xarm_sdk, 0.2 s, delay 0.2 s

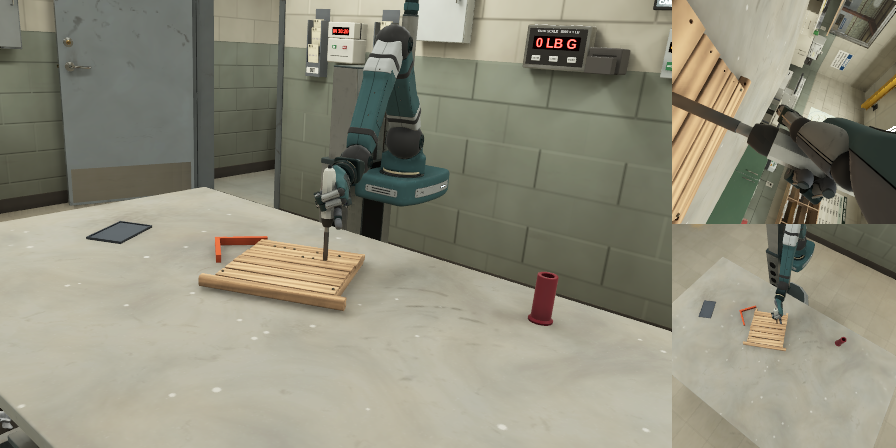R 194 -627 154, -37 -86 -35, 90 -43 10, 0, tips 65 96 79, 21 32 68, 4 34 61. Base. Camera 977 -1580 501, -57 77 -29, 79 60 6
arm.set_servo_cartesian([194.3, -626.9, 154.4, 163.6, 68.4, 49.2])
arm.set_gripper_position(0)
arm.move_thumb(64.7, 95.8, 78.5)
arm.move_index(21.4, 31.9, 68.0)
arm.move_middle(4.3, 33.7, 60.8)
base.move(0.0, 0.0, 0.0)

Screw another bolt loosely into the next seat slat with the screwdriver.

arm.set_servo_cartesian([193.9, -626.9, 152.9, 163.6, 68.6, 49.1])
arm.move_thumb(64.2, 95.4, 79.5)
arm.move_index(22.1, 34.0, 63.0)
arm.move_middle(4.9, 38.4, 54.3)
